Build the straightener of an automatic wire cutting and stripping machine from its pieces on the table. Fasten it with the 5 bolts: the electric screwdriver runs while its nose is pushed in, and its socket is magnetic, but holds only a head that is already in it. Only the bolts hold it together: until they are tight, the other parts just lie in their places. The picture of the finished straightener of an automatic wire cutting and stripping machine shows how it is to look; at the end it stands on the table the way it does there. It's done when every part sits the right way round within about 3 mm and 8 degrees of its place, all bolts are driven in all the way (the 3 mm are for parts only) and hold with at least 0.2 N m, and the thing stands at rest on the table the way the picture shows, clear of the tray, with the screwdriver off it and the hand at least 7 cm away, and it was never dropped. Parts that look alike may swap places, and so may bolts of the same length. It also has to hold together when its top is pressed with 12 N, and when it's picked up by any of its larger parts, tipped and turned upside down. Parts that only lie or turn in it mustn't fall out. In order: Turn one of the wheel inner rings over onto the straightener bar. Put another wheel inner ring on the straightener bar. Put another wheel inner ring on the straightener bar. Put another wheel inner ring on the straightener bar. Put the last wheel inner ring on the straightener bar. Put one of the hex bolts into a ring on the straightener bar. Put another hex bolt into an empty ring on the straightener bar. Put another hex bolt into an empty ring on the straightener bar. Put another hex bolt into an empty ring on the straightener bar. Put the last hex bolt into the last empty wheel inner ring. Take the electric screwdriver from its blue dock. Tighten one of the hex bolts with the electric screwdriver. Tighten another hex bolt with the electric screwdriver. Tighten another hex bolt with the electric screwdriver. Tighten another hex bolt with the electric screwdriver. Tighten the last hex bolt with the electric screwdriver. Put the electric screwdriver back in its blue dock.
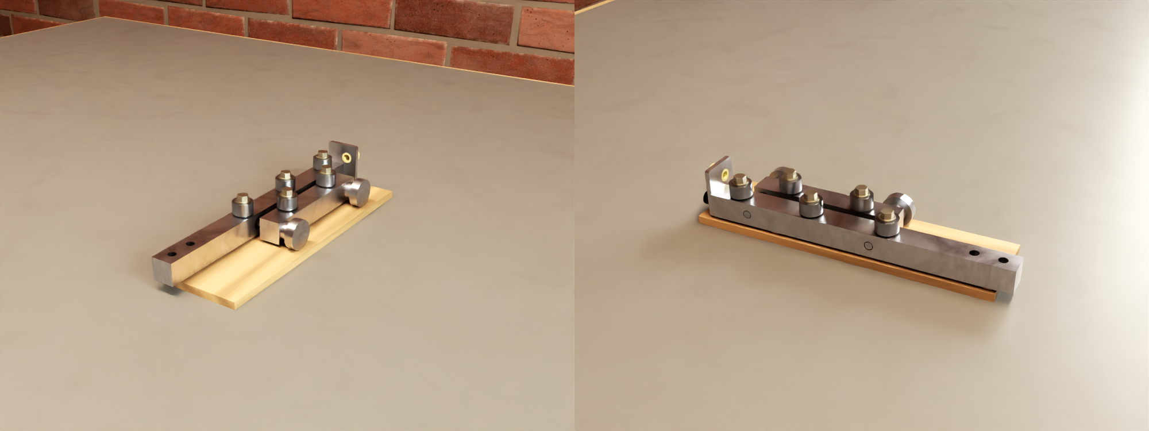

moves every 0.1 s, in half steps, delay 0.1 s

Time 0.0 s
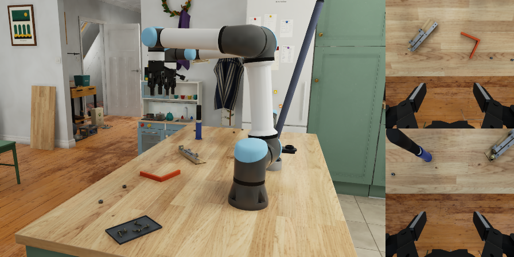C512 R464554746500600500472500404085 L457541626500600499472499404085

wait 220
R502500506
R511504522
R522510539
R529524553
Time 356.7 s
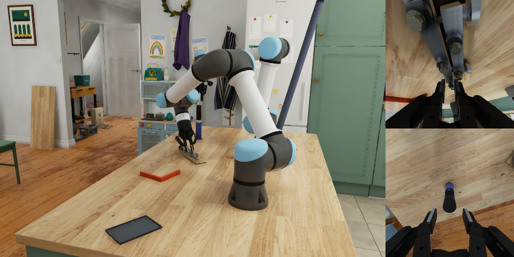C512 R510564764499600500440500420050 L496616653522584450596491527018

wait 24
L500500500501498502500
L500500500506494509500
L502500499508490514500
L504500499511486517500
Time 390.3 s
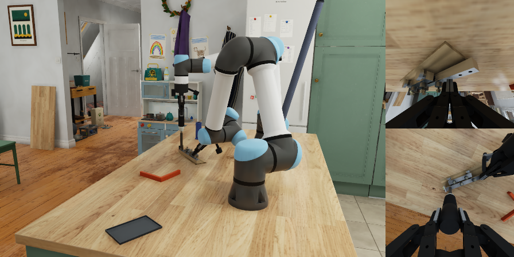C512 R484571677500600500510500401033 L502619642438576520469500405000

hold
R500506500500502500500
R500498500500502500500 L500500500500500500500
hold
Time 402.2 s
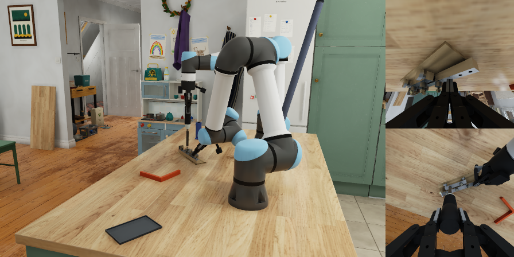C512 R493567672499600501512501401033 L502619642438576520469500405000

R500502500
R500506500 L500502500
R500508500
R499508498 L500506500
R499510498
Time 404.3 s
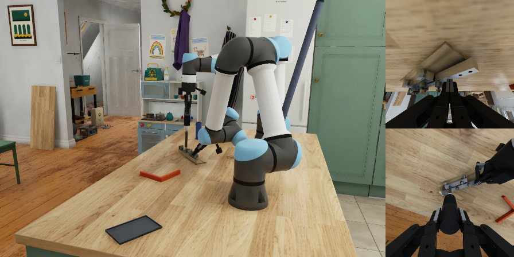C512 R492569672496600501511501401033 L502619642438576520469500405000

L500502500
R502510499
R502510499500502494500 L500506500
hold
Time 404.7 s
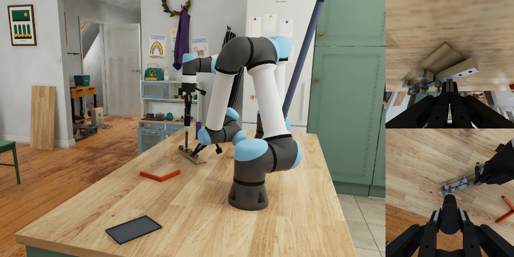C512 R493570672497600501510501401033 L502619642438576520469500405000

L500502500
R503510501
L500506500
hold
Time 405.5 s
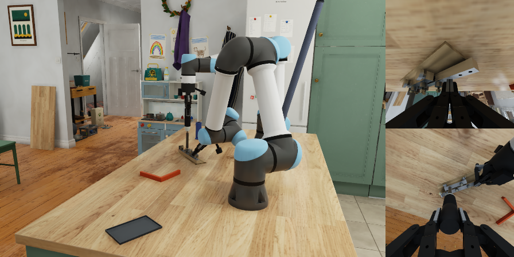C512 R493570672499600501510501401033 L502619642438576520469500405000

L500502500
R500508500
L500506500
R501508502
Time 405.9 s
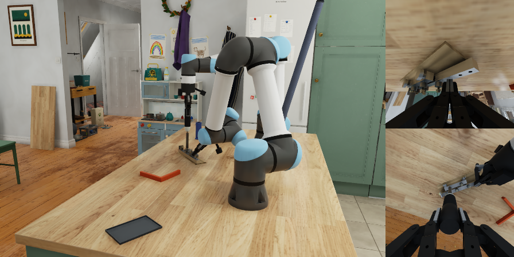C512 R493571672499600501510501401033 L502619642438576520469500405000

R501508502500502500500 L500502500
hold
R500508500 L500506500
hold
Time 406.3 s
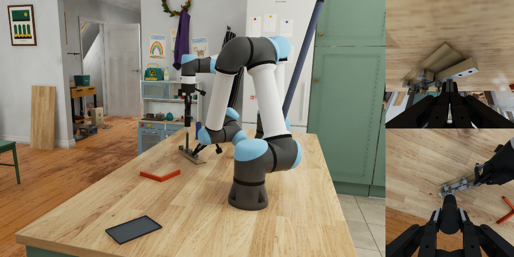C512 R493571672499600500509501400033 L502619642438576520469500405000

L500502500
R500508500
L500506500
hold
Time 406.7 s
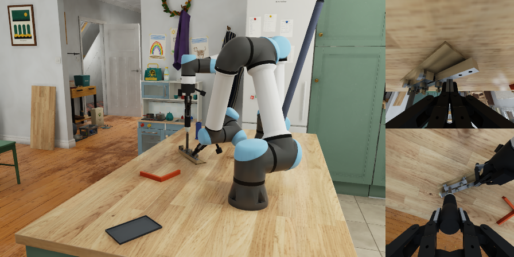C512 R493571672499600501509501400033 L502619642438576520469500405000

R501508502 L500502500
hold
R500508500 L500506500
R500508500
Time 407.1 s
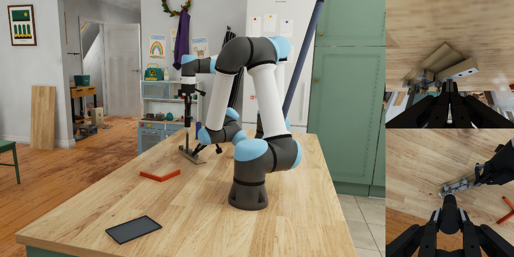C512 R493571672499600500509501400033 L502619642438576520469500405000

L500502500
R500508500500502500500
R500508500 L500506500
R500498500500500500500 L500500500
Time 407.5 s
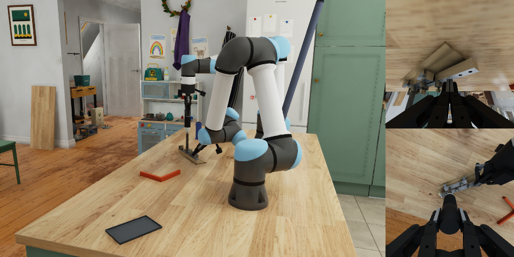C512 R493572672499600500509501400033 L502619642438576520469500405000

hold
hold
hold
hold
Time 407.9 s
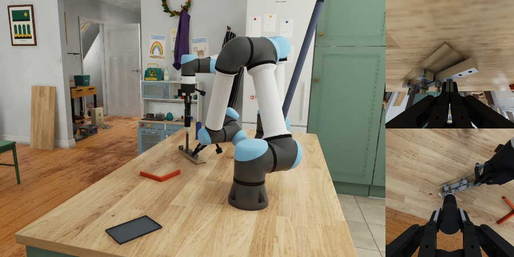C512 R493571672499600500509501400033 L502619642438576520469500405000

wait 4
L500502500
R500502500 L500504500
R500496500 L500506500
R502490499
R502480499 L500502500
R500472500
R498476494 L500506500
R498486484
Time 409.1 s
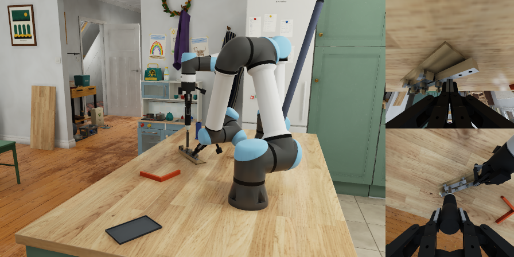C512 R493568672499600500509501400033 L502619642438576520469500405000

R496494474500498500500 L500504500
R495498470500496500500
R497502471
R498504479
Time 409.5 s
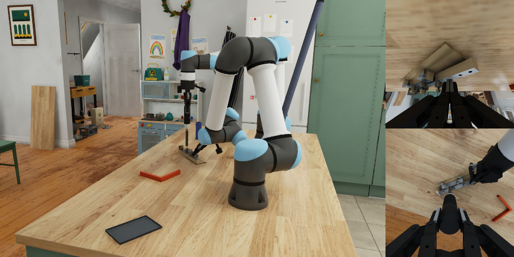C512 R492566667499600501511501401033 L502619642438576520469500405000

R497504488
R500502494 L500502500
hold
L500506500
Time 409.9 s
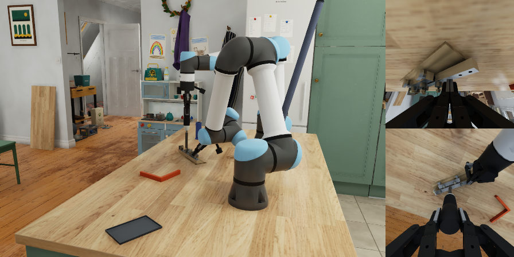C512 R492567664499600500511501401033 L502619642438576520469500405000

hold
L500502500
hold
L500506500
hold
L500502500
hold
L500506500
hold
L500502500
hold
L500506500
hold
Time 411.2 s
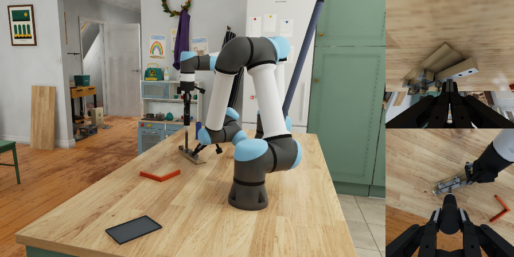C512 R492567664499600500511501401033 L502619642438576520469500405000

L500502500
hold
L500506500
hold
L500502500
hold
L500506500
hold
L500502500
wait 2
L500506500
hold
L500502500
hold
L500506500
hold
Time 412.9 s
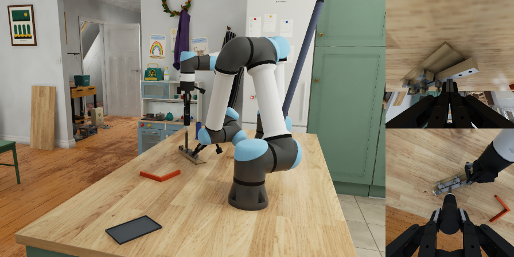C512 R492567664499600500511501401033 L502619642438576520469500405000

L500502500
hold
L500506500
hold
L500502500
hold
L500506500
hold
L500502500
hold
hold
L500506500
hold
L500502500
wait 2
L498506501
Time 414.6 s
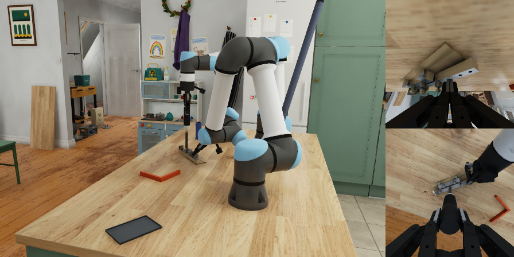C512 R492567664499600500511501401033 L502619642438576520469500405000

hold
L500502500
hold
L500506500
hold
L500502500
hold
L500506500
hold
L500502500
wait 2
L498506501
hold
R497502499 L500502500
R495508498
R494510496 L500506500
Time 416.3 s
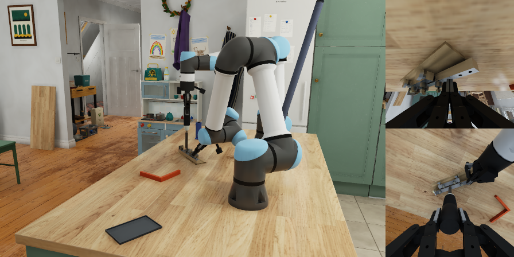C512 R492567664499600500511500401033 L502619642438576520469500405000

R497510497
R497510499 L500502500
hold
hold
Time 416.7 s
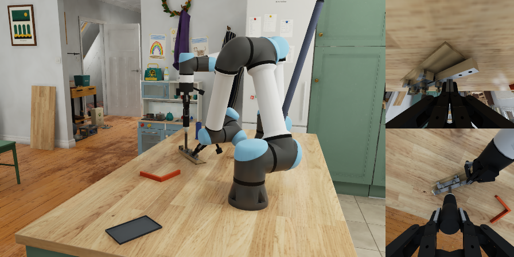C512 R491569663500600500511500401033 L502619642438576520469500405000

L498506501
R501508502
L500502500
R500506500
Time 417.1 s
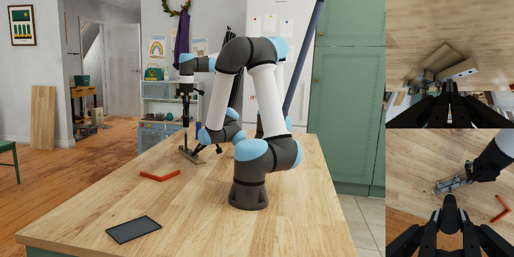C512 R491570663499600501511501401033 L502619642438576520469500405000

hold
R500506500 L498506501
R500506500
L500502500
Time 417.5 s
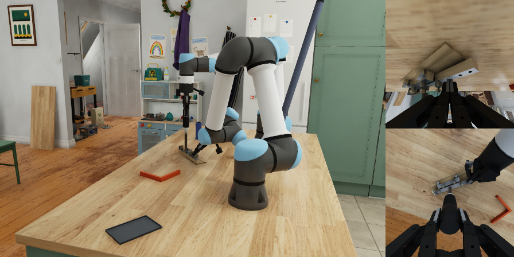C512 R491570663499600501511501401033 L502619642438576520469500405000

R500506500
R500508500
L498506501
hold
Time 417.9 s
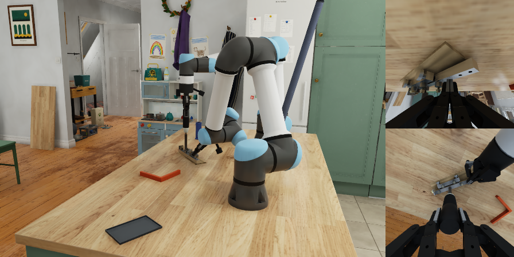C512 R491570663499600501511501401033 L502619642438576520469500405000

R500506500498502501500
L500502500
R500506500
hold
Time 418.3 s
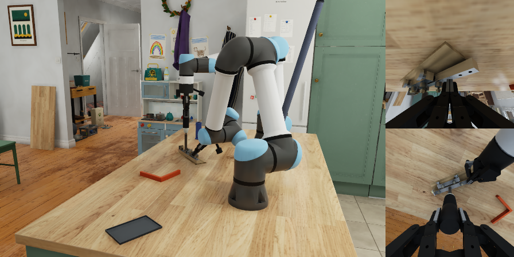C512 R491570663499600500510501401033 L502619642438576520469500405000

L498506501
hold
L500502500
hold
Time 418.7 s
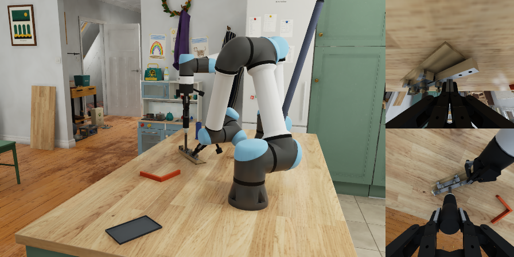C512 R491571663499600500510501401033 L502619642438576520469500405000

hold
L498506501
hold
R500506500 L500502500
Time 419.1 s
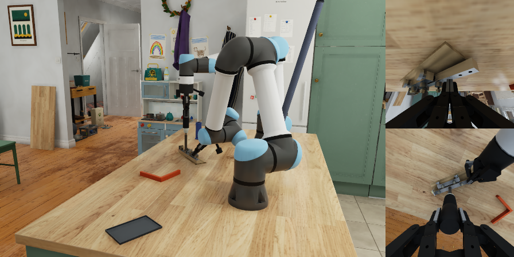C512 R491571663499600500510501401033 L502619642438576520469500405000

R500508500
R500508500
R500508500 L498506501
R500508500
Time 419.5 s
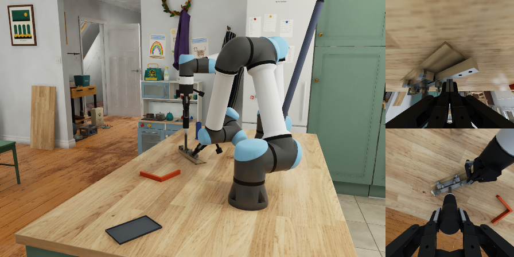C512 R491571663499600500510500401033 L502619642438576520469500405000

R500508500 L500502500
R500510500
L500506500
R500508500501502502500
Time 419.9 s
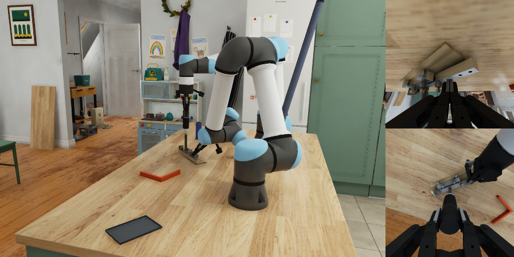C512 R491571663499600500510500401033 L502619642438576520469500405000

R502508499 L500502500
R500510500
hold
L498506501
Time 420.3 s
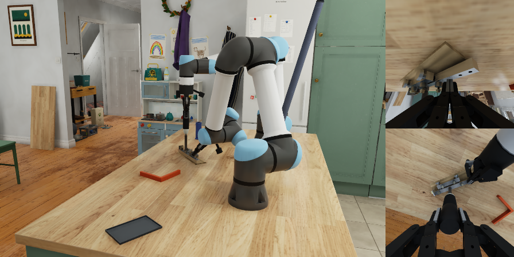C512 R491572663499600501510501400033 L502619642438576520469500405000

R500498500500502500500 L500500500
hold
hold
hold
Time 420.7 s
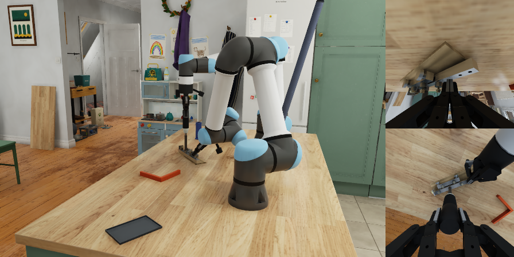C512 R490571663500600501510501400033 L502619642438576520469500405000

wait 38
L500502500
R500502500 L500506500
R500496500
R500488500 L500502500
R500480500
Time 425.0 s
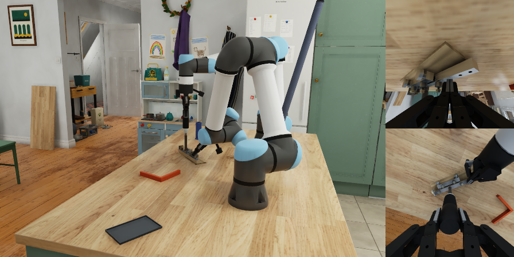C512 R491571663500600501510501400033 L502619642438576520469500405000

R502472499 L500506500
R511478496500498500500
R522488491 L500502500
R530496488500498500500 L500504500
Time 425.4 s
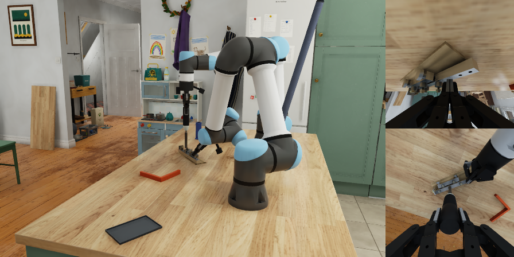C512 R492566663499600501510501401033 L502619642438576520469500405000

R532498488500498500500 L500506500
R525502488
R520504492500498500500 L500504500
R511504496 L500502500
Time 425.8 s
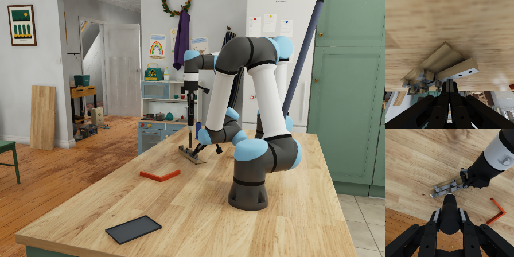C512 R498567660499600501511501401033 L502619642438576520469500405000

hold
L500506500
hold
L500502500
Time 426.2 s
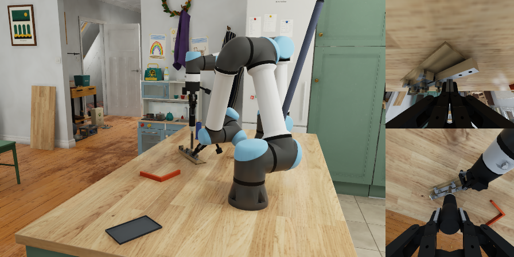C512 R499567660499600501512501401033 L502619642438576520469500405000

hold
hold
L500506500
hold
L500502500
hold
L500506500
hold
L500502500
hold
L500506500
hold
L500502500
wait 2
L500506500
hold
L500502500
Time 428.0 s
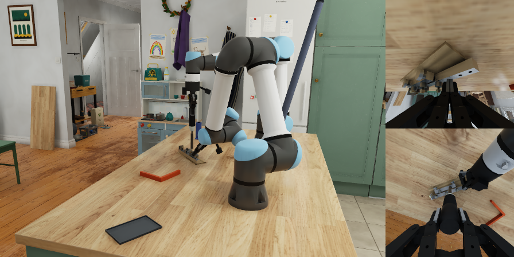C512 R499567660499600501512501401033 L502619642438576520469500405000

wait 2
L500506500
hold
L500502500
hold
L500506500
hold
L500502500
hold
L500506500
hold
L500502500
hold
L500506500
hold
L500502500
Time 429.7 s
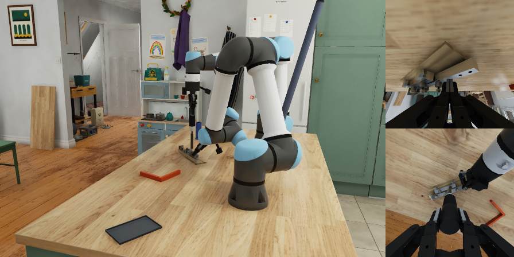C512 R499567660499600501512501401033 L502619642438576520469500405000

hold
L500506500
hold
L500502500
hold
L500506500
hold
L500502500
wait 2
L498506501
R500502500
R499506498 L500502500
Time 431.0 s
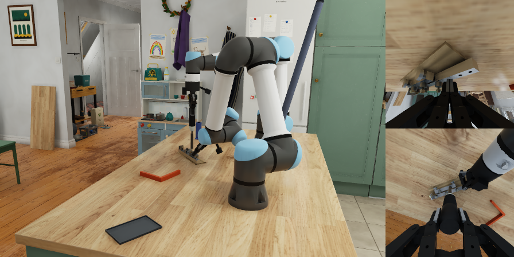C512 R499568660499600501512501401033 L502619642438576520469500405000

R499510498
R499510498 L500506500
R500510500
R500508500 L500502500
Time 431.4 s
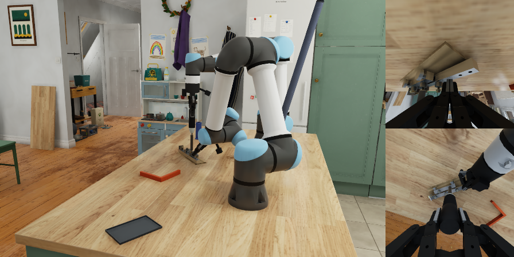C512 R499569659499600501512501401033 L502619642438576520469500405000

R500510500
L498506501
hold
R500508500499502503500 L500502500
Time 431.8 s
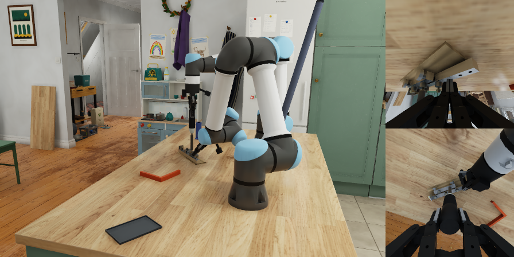C512 R499570659499600501512501401033 L502619642438576520469500405000

hold
R500506500 L500506500
R500506500500500500500
L500502500
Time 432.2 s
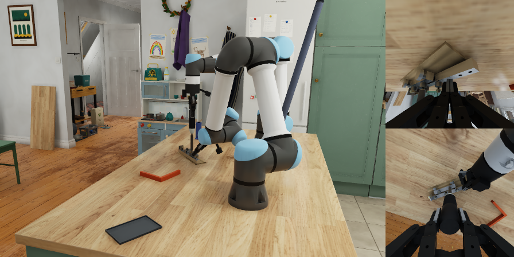C512 R499570659499600500511501401033 L502619642438576520469500405000

R500508500
L498506501
R500508500
L500502500
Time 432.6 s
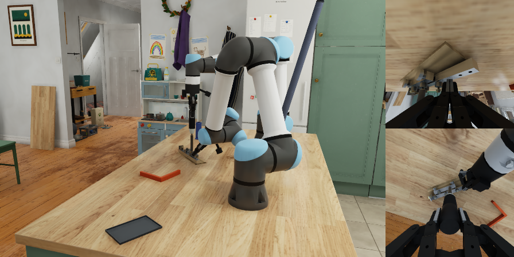C512 R499570659499600501511501401033 L502619642438576520469500405000

hold
L500506500
R500508500
L500502500
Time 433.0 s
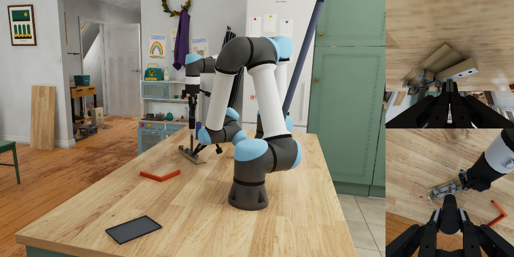C512 R499571659499600500511501401033 L502619642438576520469500405000

hold
L500506500
R500508500500502500500
L500502500
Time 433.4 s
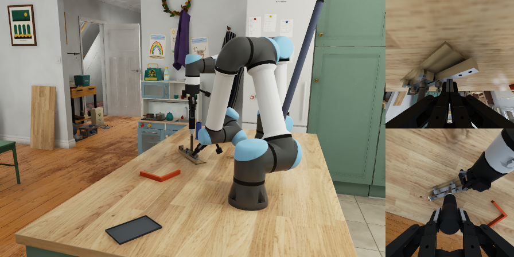C512 R499571659499600501511501401033 L502619642438576520469500405000

hold
L500506500
R503508501
L500502500
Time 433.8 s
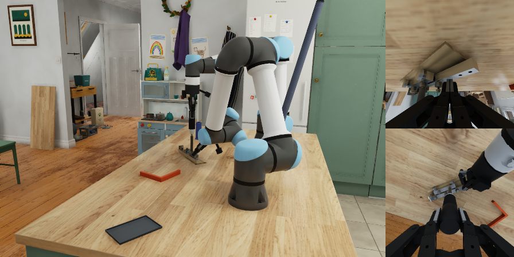C512 R499571659499600501510501401033 L502619642438576520469500405000

hold
R500508500500500500500
L498506501
hold
